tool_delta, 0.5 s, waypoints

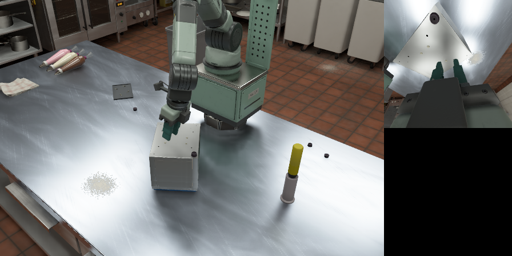R -70 681 964, -20 97 14, -56 0 -83, 28. Camera 892, 0 57 82, 100 0 0

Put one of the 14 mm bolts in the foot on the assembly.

R356512557511514563495
